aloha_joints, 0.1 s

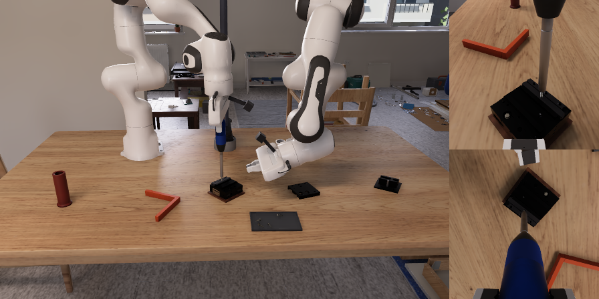R joints 21 -5 22 138 6 47 -41, 409 -28 246, -3 3 -100, 98 -18 -4, 35. L joints -2 22 21 144 101 60 14, 427 71 101, 0 -94 -33, -100 0 0, 0. Camera 1541 -49 631, -92 3 -38, 3 100 0
[-0.035, 0.389, 0.370, 2.519, 1.765, 1.042, 0.237, 0.00, 0.362, -0.087, 0.385, 2.404, 0.109, 0.818, -0.721, 0.43]

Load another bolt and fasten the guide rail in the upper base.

[-0.035, 0.389, 0.370, 2.519, 1.765, 1.042, 0.238, 0.00, 0.362, -0.080, 0.387, 2.402, 0.101, 0.813, -0.713, 0.00]
